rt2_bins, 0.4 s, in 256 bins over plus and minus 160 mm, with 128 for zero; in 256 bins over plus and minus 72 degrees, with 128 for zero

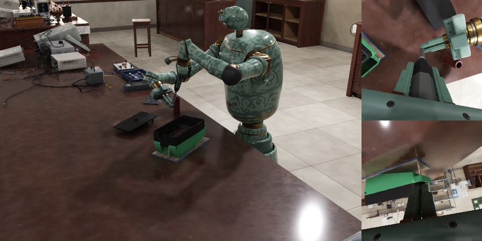R 525 88 117, -36 77 -52, -90 -43 0, 4. L 501 142 251, 15 -31 -94, -17 -94 29, 29. Base. Camera 990 2049 843, -24 -90 -37, -97 26 -1

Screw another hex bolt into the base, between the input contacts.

0 128 128 128 128 128 128 255 127 128 128 133 120 101 211 128 128 128
